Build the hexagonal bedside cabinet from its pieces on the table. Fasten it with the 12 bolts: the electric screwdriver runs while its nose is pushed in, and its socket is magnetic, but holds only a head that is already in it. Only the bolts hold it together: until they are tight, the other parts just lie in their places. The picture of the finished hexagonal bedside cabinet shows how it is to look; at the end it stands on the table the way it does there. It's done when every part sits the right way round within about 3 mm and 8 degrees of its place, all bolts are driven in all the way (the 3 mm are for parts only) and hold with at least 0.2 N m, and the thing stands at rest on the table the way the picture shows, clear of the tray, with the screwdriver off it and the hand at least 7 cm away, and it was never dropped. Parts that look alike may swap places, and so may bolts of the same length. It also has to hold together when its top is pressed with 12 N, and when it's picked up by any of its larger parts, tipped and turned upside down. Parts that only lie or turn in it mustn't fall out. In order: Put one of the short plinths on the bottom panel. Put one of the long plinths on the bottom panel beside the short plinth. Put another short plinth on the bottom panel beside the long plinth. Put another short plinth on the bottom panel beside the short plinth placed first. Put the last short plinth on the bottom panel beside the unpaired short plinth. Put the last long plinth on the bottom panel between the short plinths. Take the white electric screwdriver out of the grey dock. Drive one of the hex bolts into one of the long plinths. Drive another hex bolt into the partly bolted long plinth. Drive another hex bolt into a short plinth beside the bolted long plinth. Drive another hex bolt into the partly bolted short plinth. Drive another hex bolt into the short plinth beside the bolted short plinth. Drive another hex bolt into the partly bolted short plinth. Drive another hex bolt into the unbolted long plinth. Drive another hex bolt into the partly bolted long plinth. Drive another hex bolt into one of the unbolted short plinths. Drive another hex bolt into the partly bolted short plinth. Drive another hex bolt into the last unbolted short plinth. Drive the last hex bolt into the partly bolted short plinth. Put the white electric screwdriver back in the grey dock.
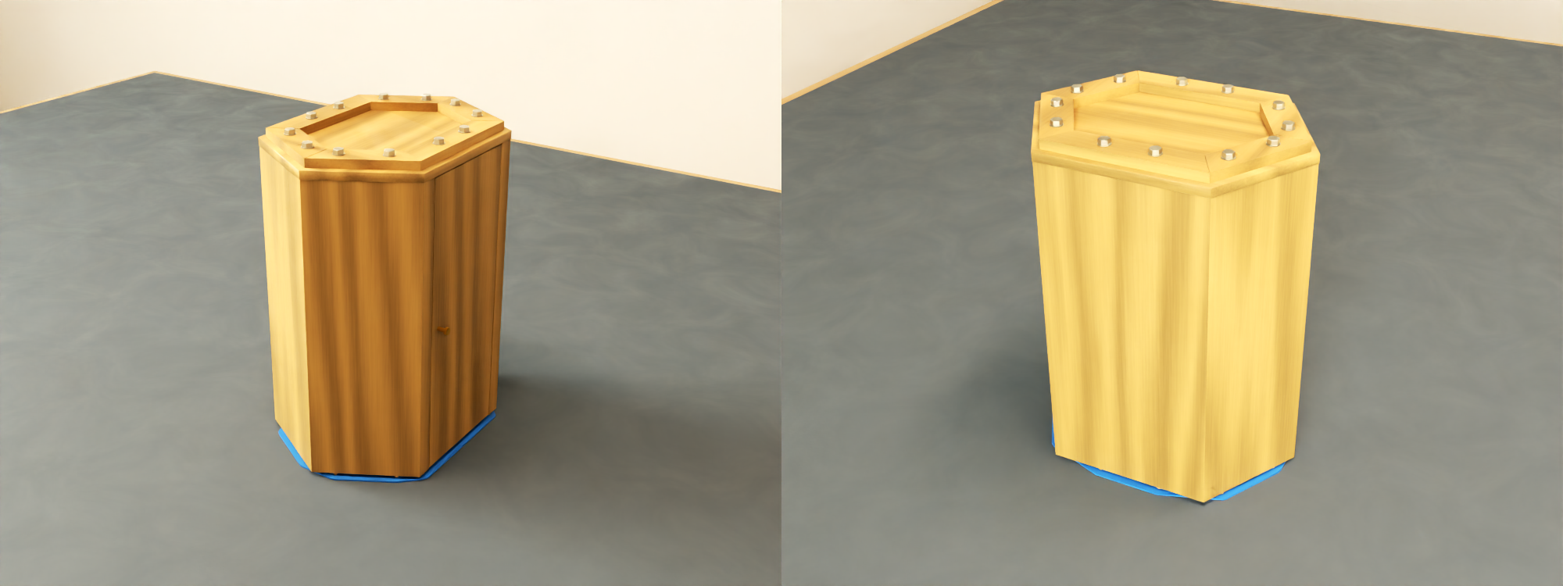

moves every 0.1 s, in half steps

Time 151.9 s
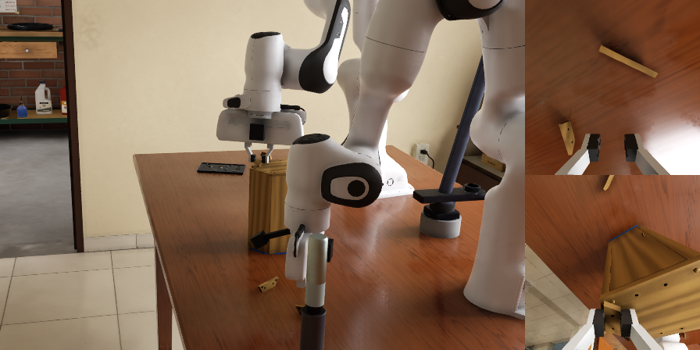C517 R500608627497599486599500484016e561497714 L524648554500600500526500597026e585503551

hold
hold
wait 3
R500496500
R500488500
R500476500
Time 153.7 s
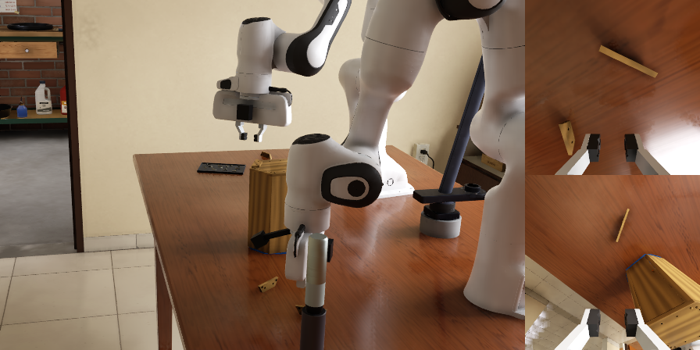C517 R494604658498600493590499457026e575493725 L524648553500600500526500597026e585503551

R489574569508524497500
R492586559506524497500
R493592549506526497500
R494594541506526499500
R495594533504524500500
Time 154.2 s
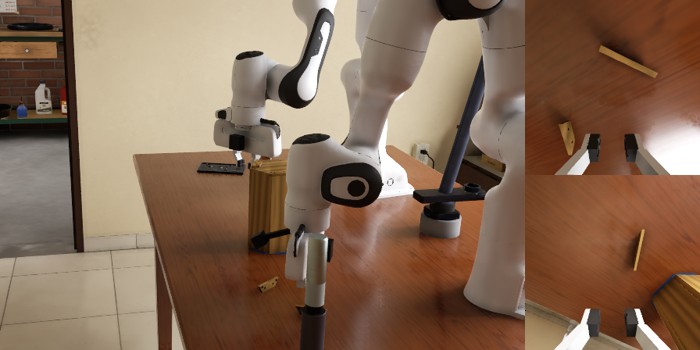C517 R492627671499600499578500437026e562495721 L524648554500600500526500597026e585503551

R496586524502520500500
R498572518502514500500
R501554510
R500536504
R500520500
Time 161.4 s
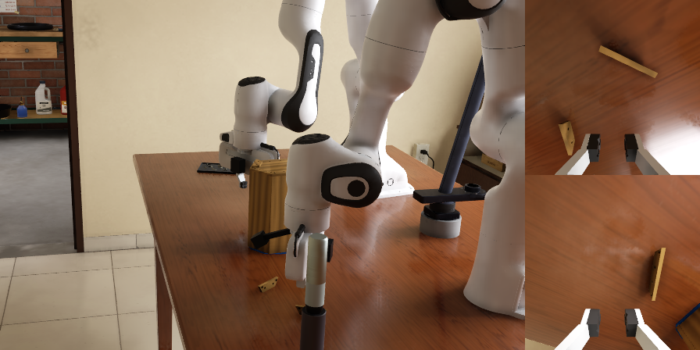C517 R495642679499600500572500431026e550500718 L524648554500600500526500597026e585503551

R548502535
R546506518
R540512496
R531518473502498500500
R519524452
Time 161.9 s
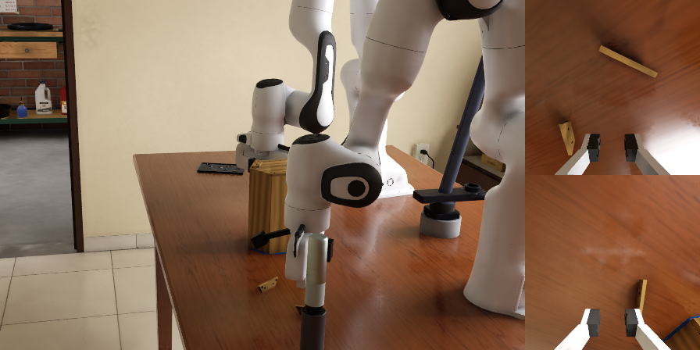C517 R505643682499600500572500431026e553498718 L524648553500600500526500597026e585503551

R510526441500498500500
R505528445
R502526460
R502528482
R504526496
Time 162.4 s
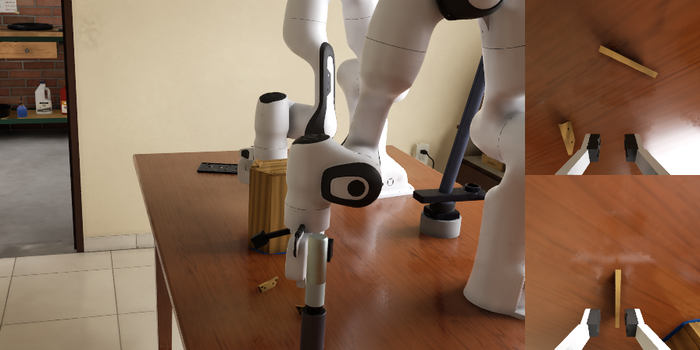C517 R508651670499600500573501432026e546504710 L524648554500600500526500597026e585503551

R500524504
R497518506
R493510509
R491502507
R491498507
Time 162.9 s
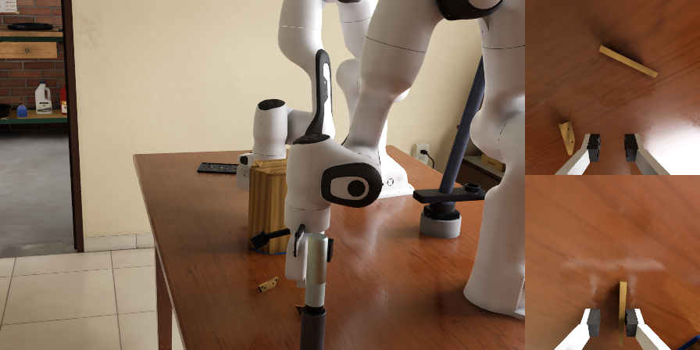C517 R507655671499600500573501432026e542506708 L524648553500600500526500597026e585503551

R495498507
R500498502
R506500495
R507502493
R506502495
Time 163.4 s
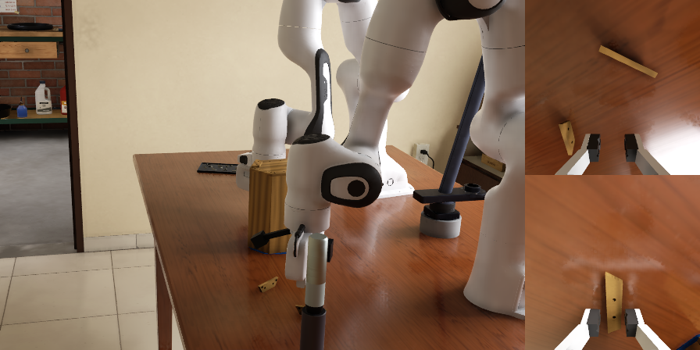C517 R507655671499600500573501432026e543506708 L524648554500600500526500597026e585503551

hold
hold
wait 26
R502502500
R502506500
R500508500
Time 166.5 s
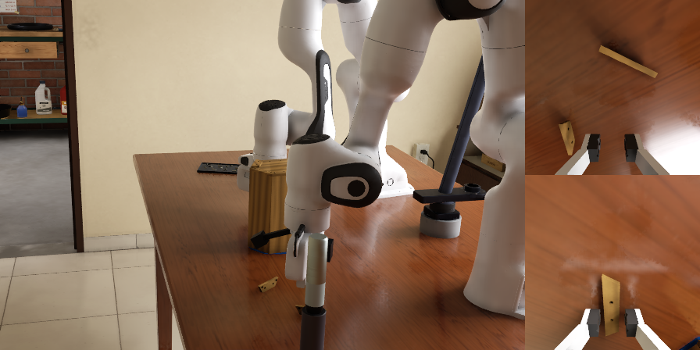C517 R507655671499600500573501432026e542507707 L524648554500600500526500597026e585503551

R498506500
R500504502
R500504502
R500504500
hold
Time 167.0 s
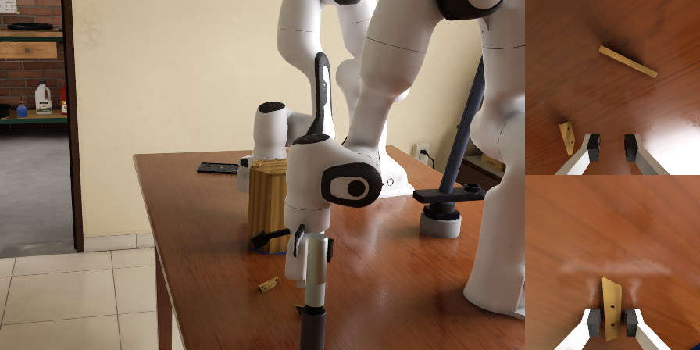C517 R507657671499600500573501432026e541507706 L524648554500600500526500597026e585503551

hold
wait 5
R500500500500498498474
hold
R500500500500500500500
hold
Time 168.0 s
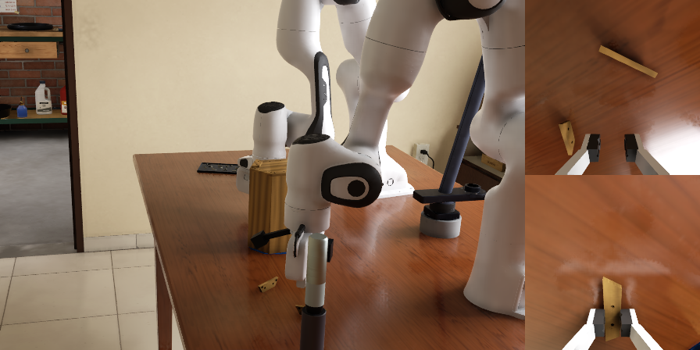C517 R507657671499600500573500432016e541507707 L524648554500600500526500597026e585503551

hold
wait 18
R500492500
R500484500
R502472500
R510464501
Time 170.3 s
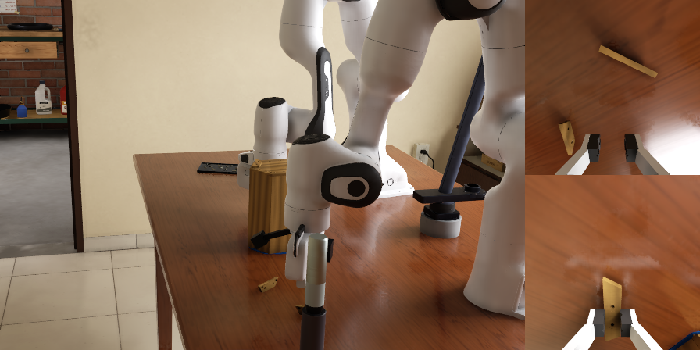C517 R508653671499600499573500432015e543505709 L524648554500600500526500597026e585503551

R520452498500504500500
R534442495500508500500
R547426491500512500500
R557414490502514498500
R563408486502514498500
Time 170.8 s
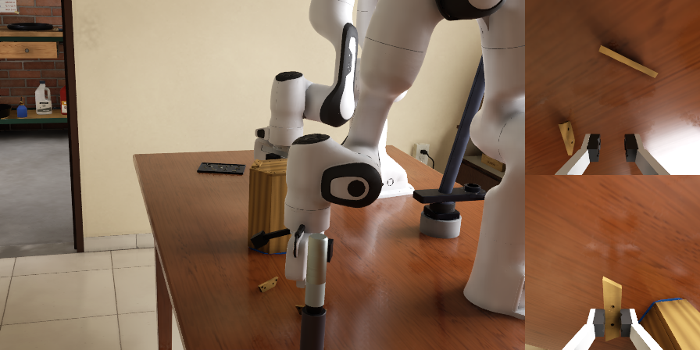C517 R519634669499600499566500425015e565495719 L524648553500600500526500597026e585503551

R564410479502514498500e629478565
R561410472502514498500
R555410464500516498500
R548412455500516498500
R541414446502514498500
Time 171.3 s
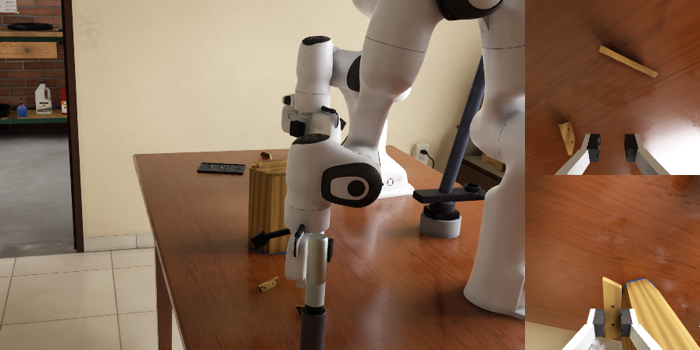C517 R533611660498600499555500416015e593493735 L524648553500600500526500597026e585503551

R524420437502512498500
R508430435500512498500
R488446439500512498500
R472460441500510498500
R452478442500510498500
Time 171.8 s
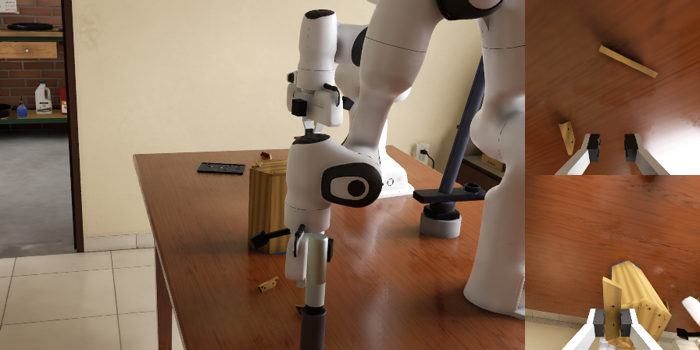C517 R532597646499600500547500412015e594493734 L524648554500600500526500597026e585503551

R434494444498512500500
R421510454498514500500
R418518464498514500500
R431528477498510500500
R450532485498506502500
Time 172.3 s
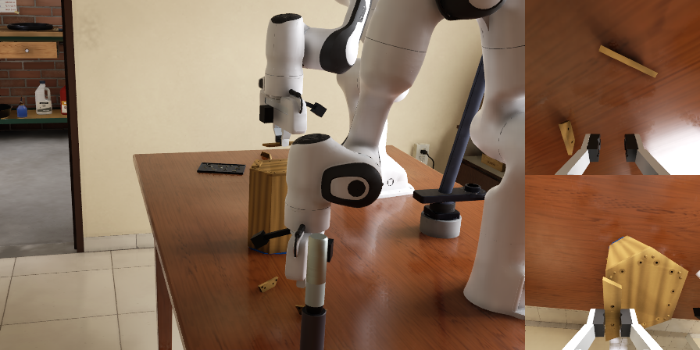C517 R513600635500600500536500407015e575493721 L524648554500600500526500597026e585503551

R473530491
R490524497
R500514500
R502506502
hold
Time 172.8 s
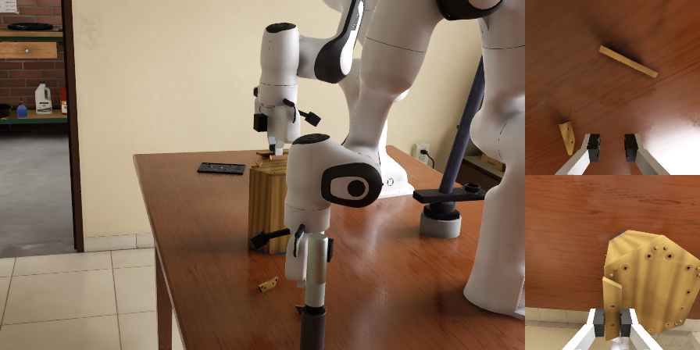C517 R510604634499600499535500406015e570494718 L524648553500600500526500597026e585503551

R500500500
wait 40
R500506500
R500512498
R500514498
R500512498
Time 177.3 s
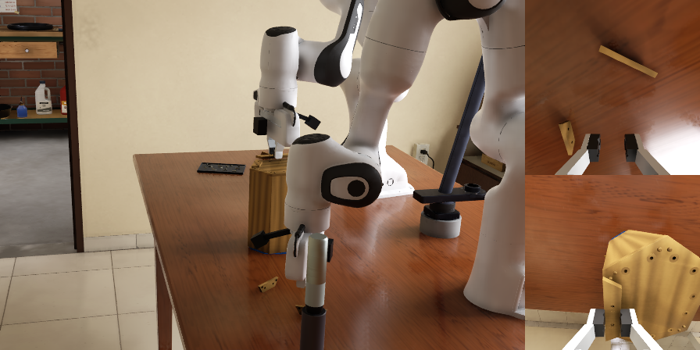C517 R510606634499600500535500406015e569495717 L524648554500600500526500597026e585503551

R500508498
R502506496
R502504496
R502508496
R500508498
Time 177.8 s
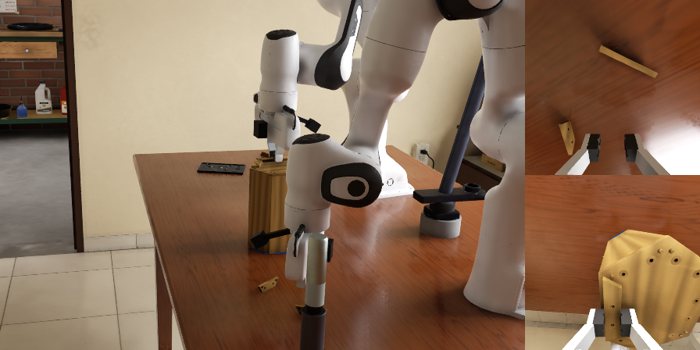C517 R510608633499600499535500406016e568495716 L524648554500600500526500597026e585503551

hold
R500508500
hold
hold
hold
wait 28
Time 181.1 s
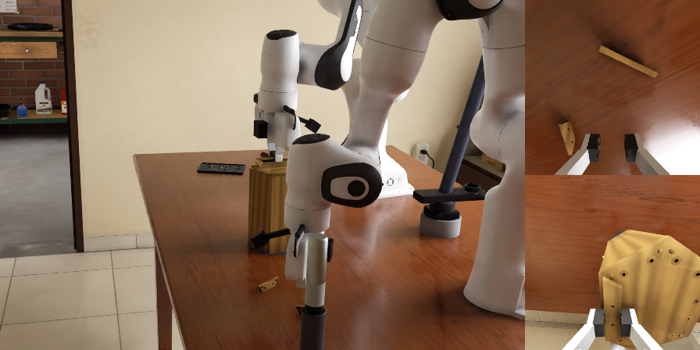C517 R510608633499600499535500406015e568495716 L524648553500600500526500597026e585503551

hold
R500502500
R502500500500500500514
R502498502
hold
hold
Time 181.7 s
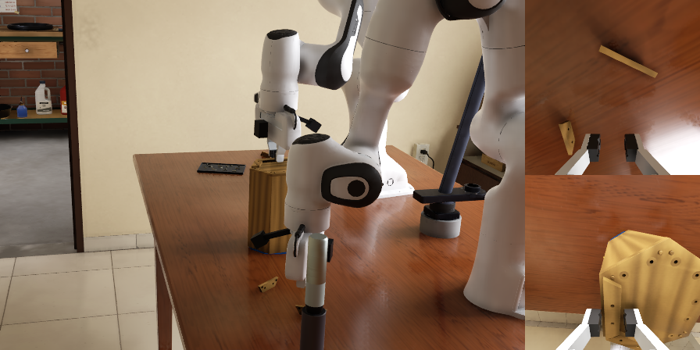C517 R511608633499600499536500407029e568495717 L524648553500600500526500597026e585503551

hold
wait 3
R500498498
R500490498
R498480500
R496466500
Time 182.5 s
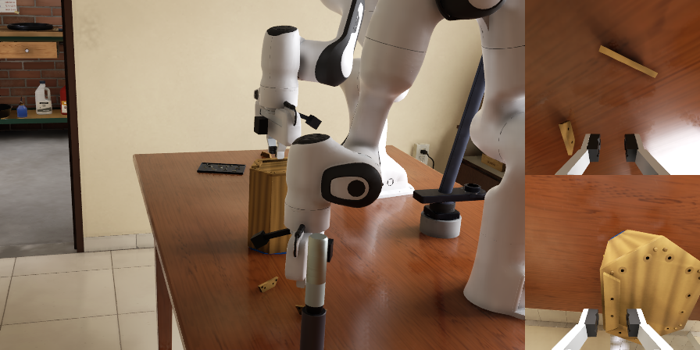C517 R510605633499600499535500407029e569495717 L524648554500600500526500597026e585503551

R495458507500502500496
R488458519500506500500
R478466536500510498500
R468478561500514498500
R462486582502516500500
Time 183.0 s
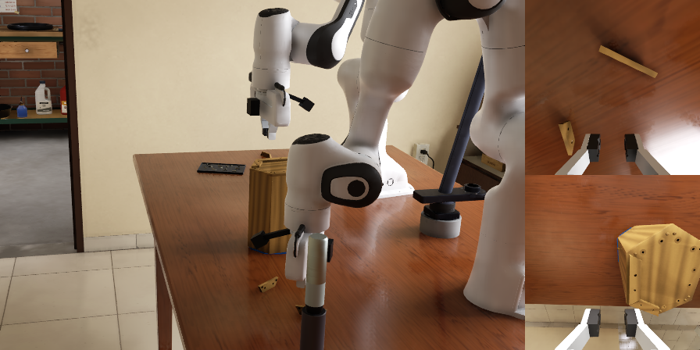C517 R505596643499600499528499404025e576493723 L524648554500600500526500597026e585503551

R461492592502520500500
R460500599500522500500
R464506604500522500500
R469510608502520500500
R474516605502520500500
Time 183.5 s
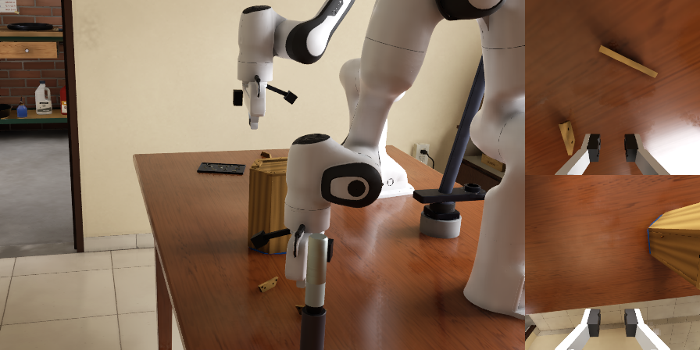C517 R496597670499600499509499400025e583492729 L524648554500600500526500597026e585503551

R478520603502522500500
R482520602500522500500
R484518604500522500500
R484520606502522500500
R483522606502520502500
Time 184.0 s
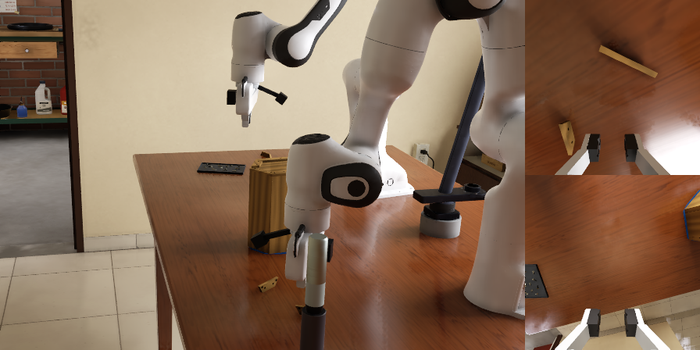C517 R492602695500600499491499400025e587492733 L524648553500600500526500597026e585503551

R482522604502520502500
R482522602502522500500
R484526602502522500500
R484528604502522500500
R486528604502522500500
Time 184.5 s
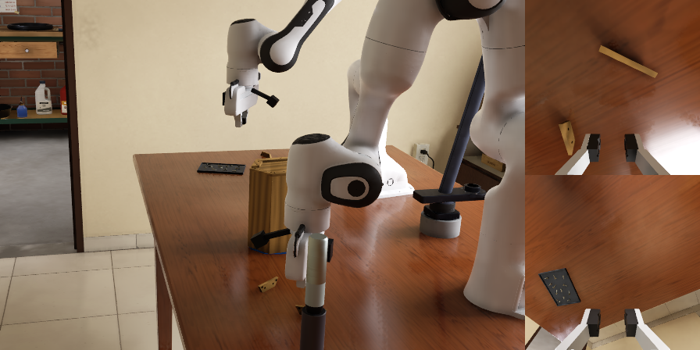C517 R487608722500600500472500404025e585492735 L524648554500600500526500597026e585503551

R486528604502522500500
R489528608502520502500
R491528609500520502500
R491528607500522500500
R492528605502522500500
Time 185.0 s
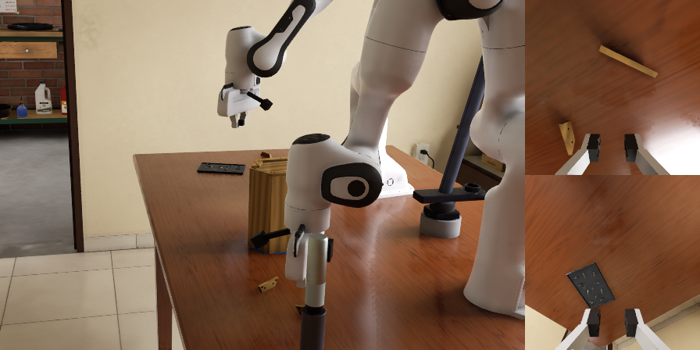C517 R484616753500600499452499412025e576492737 L524648553500600500526500597026e585503551

R495530607502522502500
R499536609502522502500
R502538604502522500500
R504540598502522500500
R502540598502520500500
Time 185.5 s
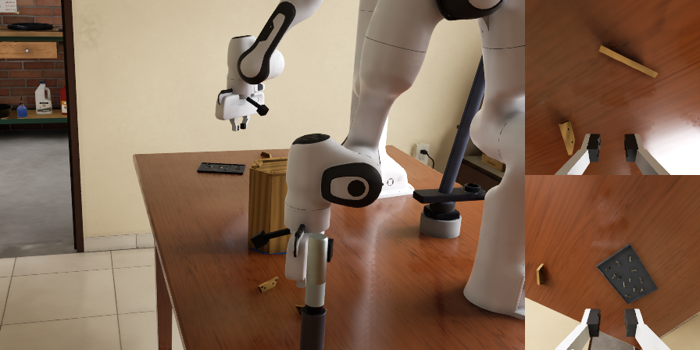C517 R485624778500600500437499422025e562494742 L524648554500600500526500597026e585503551

R502544600502520500500
R506546598502522500500
R512548595502522500500
R517550589502520502500
R518554579502518502500
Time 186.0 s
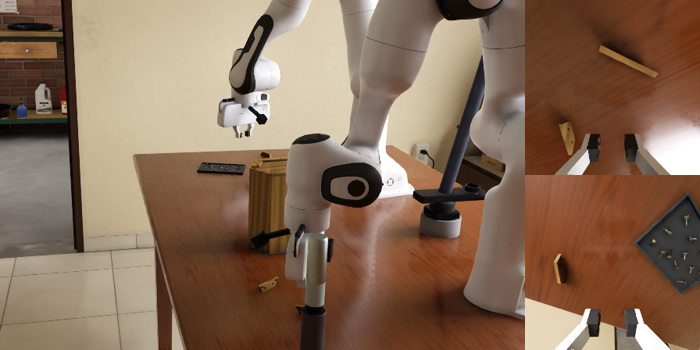C517 R488638805500600500423500437025e546501750 L524648554500600500526500597026e585503551

R514556557502514500500
R507554533502508500500
R501540514
R500526504
R496512500
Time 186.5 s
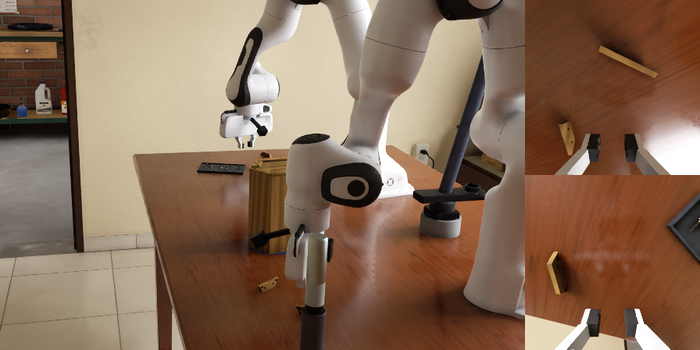C517 R490648812500600501420500441025e537509757 L524648554500600500526500597026e585503551

R500506498500502500500
R498500498
hold
hold
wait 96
R504496502
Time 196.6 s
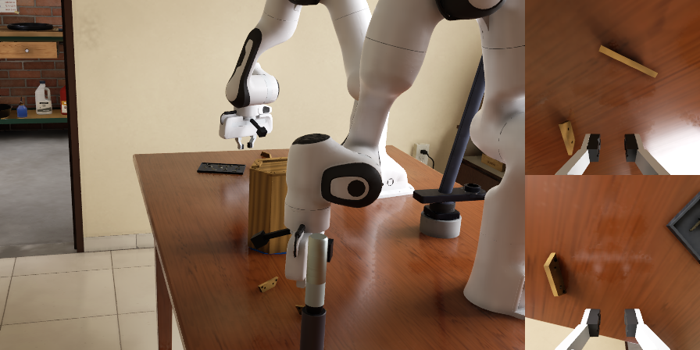C517 R489649811500600501419500441025e536509757 L524648553500600500526500597026e585503551

R510490501
R524484504
R543484506500498500500
R560492514
R568500517500498500500
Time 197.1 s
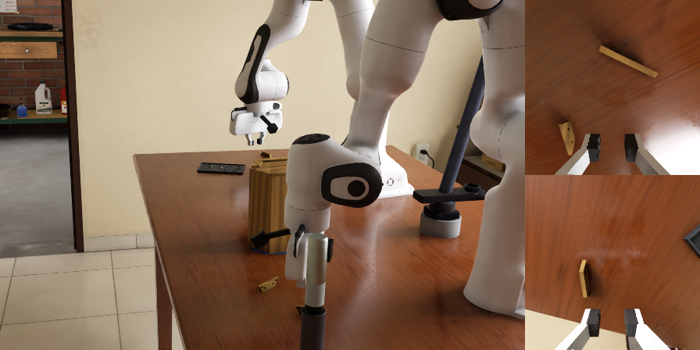C517 R498645813499600501420500440025e542506757 L524648554500600500526500597026e585503551

R558512514
R539520508
R519532504
R506536503
R498532498
